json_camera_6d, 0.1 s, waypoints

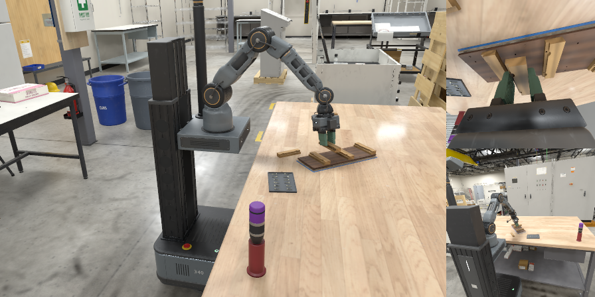R 426 -27 1447, 12 98 15, 92 -17 34, 28. Base. Camera 616, -3 -92 -38
{"arm": {"position": [0.426, -0.027, 1.447], "rotation": [-0.361, -0.100, 0.927, 0.924, -0.168, 0.342], "gripper": 0.028}, "base": [0.000, 0.000, 0.000]}

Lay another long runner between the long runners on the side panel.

{"arm": {"position": [0.435, -0.005, 1.452], "rotation": [-0.354, -0.103, 0.929, 0.926, -0.175, 0.334], "gripper": 0.000}, "base": [0.000, 0.000, 0.001]}
